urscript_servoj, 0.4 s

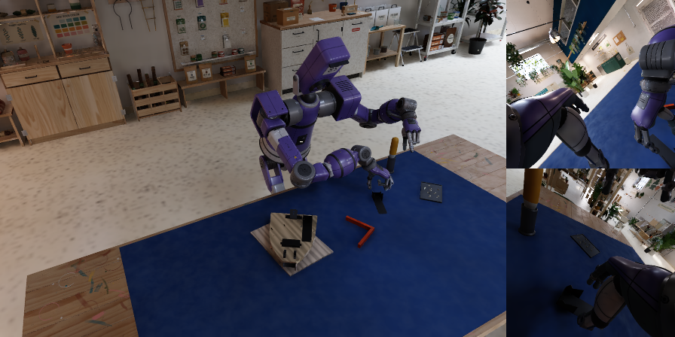R joints 87 2 -85 99 40 -67 35, 385 212 85, 0 0 -100, 48 88 0, 56, tips 15 11 124, 24 82 125, 6 82 125, -10 40 66. L joints 5 49 50 130 91 -68 -20, 399 341 263, 37 -21 -90, -78 45 -43, 64, tips 15 7 125, 15 -101 125, 6 -44 74, -10 -40 66. Torso joints 409. Base. Camera 1408 -843 1104, -77 32 -54, 42 91 -5
servoj([1.5182, 0.0348, -1.4758, 1.7273, 0.6962, -1.1694, 0.6022]) # right
rq_move(107) # right
set_thumb([0.015, 0.011, 0.124]) # right
set_index([0.024, 0.082, 0.125]) # right
set_middle([0.006, 0.082, 0.125]) # right
set_ring([-0.010, 0.040, 0.066]) # right
servoj([0.0873, 0.8531, 0.8658, 2.2602, 1.5846, -1.1907, -0.3478]) # left
rq_move(86) # left
set_thumb([0.015, 0.007, 0.125]) # left
set_index([0.015, -0.101, 0.125]) # left
set_middle([0.006, -0.044, 0.074]) # left
set_ring([-0.010, -0.040, 0.066]) # left
set_torso([0.409])
set_base([0.000, 0.000, 0.0000])

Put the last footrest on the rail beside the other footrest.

servoj([1.4733, -0.0161, -1.5384, 1.6311, 0.6562, -1.0828, 0.5742]) # right
rq_move(106) # right
set_thumb([0.015, 0.012, 0.124]) # right
set_middle([0.006, 0.083, 0.125]) # right
servoj([0.0863, 0.8514, 0.8637, 2.2596, 1.5836, -1.1896, -0.3500]) # left
set_thumb([0.015, 0.006, 0.124]) # left
